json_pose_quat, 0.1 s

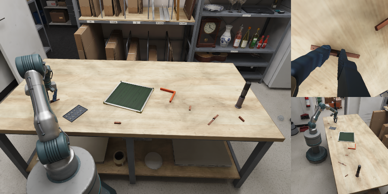R 538 291 35, -11 12 -99, -62 77 17, 24. Base. Camera -475 -443 926, 77 1 -63, 3 -100 1
{"arm": {"position": [0.538, 0.291, 0.035], "rotation": [0.032, 0.331, -0.940, -0.078], "gripper": 0.024}, "base": [0.000, 0.000, 0.000]}

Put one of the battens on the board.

{"arm": {"position": [0.539, 0.290, 0.039], "gripper": 0.000}}
